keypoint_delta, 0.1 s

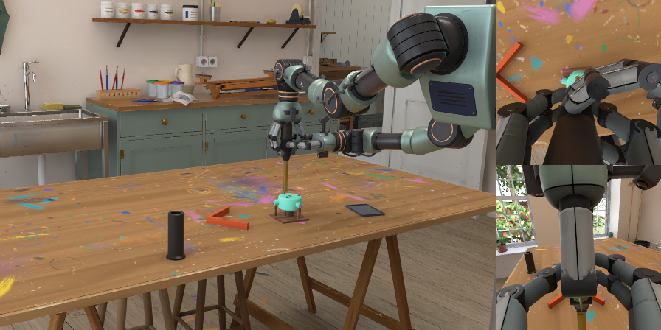R 129 331 1858, -95 0 -33, -33 0 95, 29, tips 0 -22 145, 12 23 146, -12 23 146. L 125 351 1858, 1 100 0, 95 -1 33, 21, tips 0 19 145, 12 -19 146, -12 -19 146. Base. Camera 553, 1 21 98, 100 -3 0

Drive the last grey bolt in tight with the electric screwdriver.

R499501500495499515505499487t500513495i500492498m500490497 L499503500486500495514499504t500487495i500510496m500508497 B500500500
